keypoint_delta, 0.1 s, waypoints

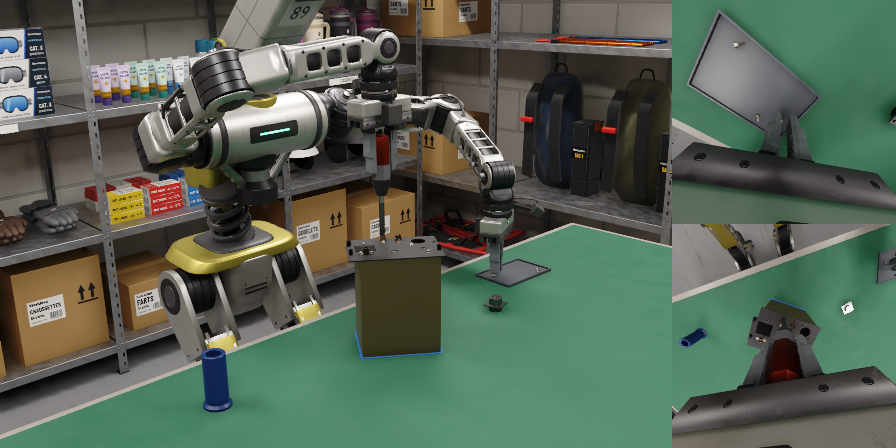R 69 330 1414, 0 100 -1, 81 0 59, 33. L 332 630 1668, 0 100 0, -44 0 -90, 10. Base. Camera 1420, -1 30 95, 100 4 0

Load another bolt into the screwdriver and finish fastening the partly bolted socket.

R501500500507500506492501494 L500500501500500498500500498 B500500500
